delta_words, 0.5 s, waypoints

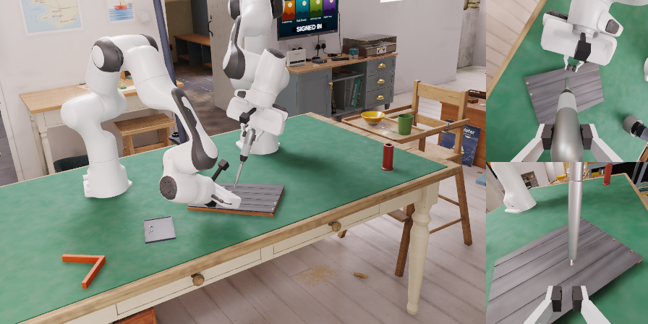R -97 713 1476, 55 42 72, 73 18 -66, 12. L -4 530 1517, -33 94 -10, -85 -26 45, 30. Camera 797, -2 38 92, 100 5 0

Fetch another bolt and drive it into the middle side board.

R left 5 down 24 away 36 tipnear 28 cw 5 tipleft 8 L right 73 down 22 away 21 tipaway 2 cw 20 tipright 18 close 30
